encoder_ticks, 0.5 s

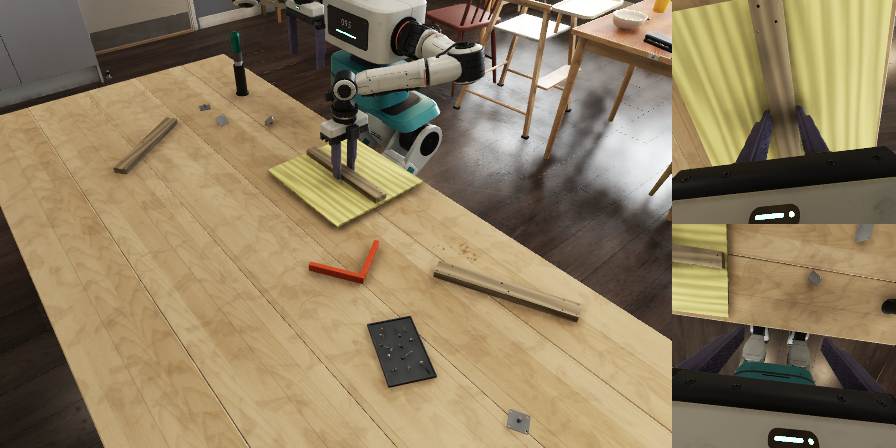R joints 105 9 -65 104 -68 112 -77, 304 2 225, 0 0 -100, 0 -100 0, 128. L joints 120 64 -124 110 -81 79 -48, 424 335 29, 1 0 -100, -100 -1 -1, 39. Torso joints 213. Base. Camera 1159 1248 839, -46 -60 -65, -79 62 -1
3241,2149,1311,3228,1278,3322,1167,128,3408,2778,632,3296,1129,2946,1500,39,213,0,0,2048

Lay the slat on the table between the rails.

3241,2148,1310,3227,1278,3322,1166,128,3390,2783,627,3294,1119,2931,1486,70,213,0,0,2048
